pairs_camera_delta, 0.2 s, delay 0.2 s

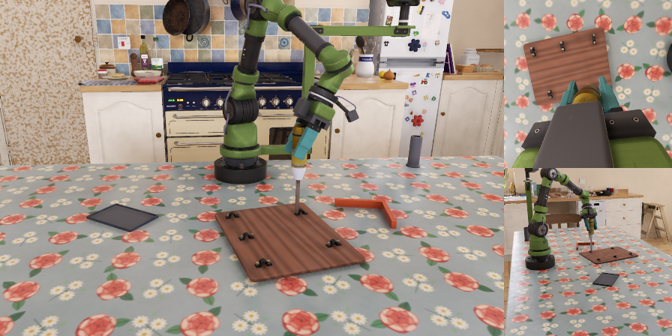R 102 -41 967, -44 89 13, -31 -29 91, 41. Camera 433, 1 -95 -31

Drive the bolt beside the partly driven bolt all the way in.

position x=+0 y=+2 z=+2 rotation rx=+0.3 ry=+0.0 rz=-0.1 grip=-10
